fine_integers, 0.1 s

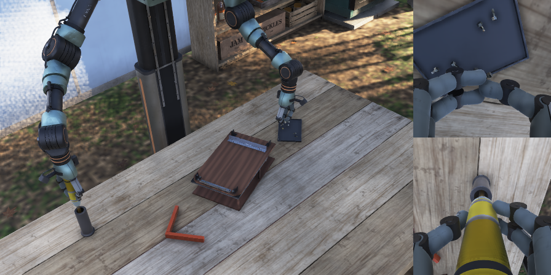R 372 -657 947, 0 0 -100, -99 -15 0, 24, tips 0 -22 145, 12 20 146, -12 19 146. L 443 224 805, 0 -15 -99, 28 -95 15, 0, tips 0 6 128, 12 -4 130, -12 -5 129. Base. Camera 1531 -920 2012, -64 44 -63, 62 78 -8
37236,-65683,94656,23854,-20434,26,2410,0,-2216,14506,1151,1957,14616,-1151,1852,14628,44287,22429,80491,29586,4268,-253,0,0,553,12826,1151,-420,12950,-1152,-451,12931,0,0,0

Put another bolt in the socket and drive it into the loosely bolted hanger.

37300,-65678,98499,23885,-20452,37,912,0,492,13248,1152,-128,13814,-1151,-154,13796,44035,19010,81997,28677,464,-31,0,0,465,12797,1151,-339,12918,-1151,-389,12901,-15,7,-1
